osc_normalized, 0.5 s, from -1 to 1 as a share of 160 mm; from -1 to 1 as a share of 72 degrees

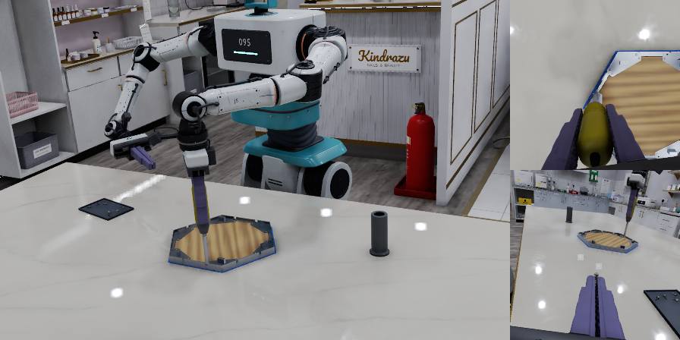R 364 -250 81, 17 96 -23, 98 -18 0, 2. L 616 296 138, 0 1 -100, -57 -82 -1, 34. Base. Camera 1464 1358 721, -66 -68 -34, -70 71 -7

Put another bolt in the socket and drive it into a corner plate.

[0.000, 0.000, 0.000, 0.000, 0.000, 0.000, 1.00, 0.001, 0.004, 0.057, 0.000, 0.000, 0.000, 0.63, 0.000, 0.000, 0.000]
